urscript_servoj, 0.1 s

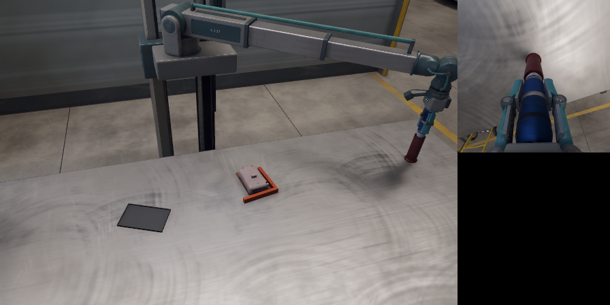R joints -51 89 277 277 0 -89 -17, 691 780 155, -1 0 -100, -93 38 1, 33. Torso joints 670. Base. Camera 1572 -205 888, -76 21 -62, 26 97 1
servoj([-0.8843, 1.5529, 0.277, 0.277, 0.0014, -1.5575, -0.2983])
rq_move(168)
set_torso([0.670])
set_base([0.000, 0.000, 0.0000])

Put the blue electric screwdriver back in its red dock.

servoj([-0.8843, 1.5501, 0.277, 0.277, 0.0014, -1.5548, -0.2983])
rq_move(128)
set_base([0.000, 0.000, 0.0002])
